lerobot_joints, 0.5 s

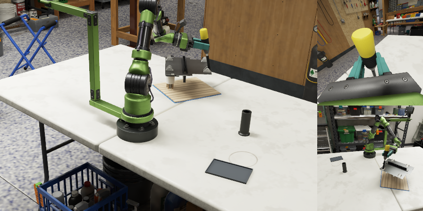R joints -26 23 2 110 -117 89 -73, 487 23 1020, 64 -75 -19, -76 -65 -2, 35. Camera -1131 -1054 1618, 69 58 -43, 65 -76 3
{"j1.pos": -26.0, "j2.pos": 23.0, "j3.pos": 2.4, "j4.pos": 109.7, "j5.pos": -117.1, "j6.pos": 88.7, "j7.pos": -72.9, "grip.pos": 37}

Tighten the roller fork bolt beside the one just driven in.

{"j1.pos": -25.9, "j2.pos": 23.9, "j3.pos": 2.3, "j4.pos": 109.9, "j5.pos": -117.5, "j6.pos": 88.6, "j7.pos": -71.8, "grip.pos": 26}
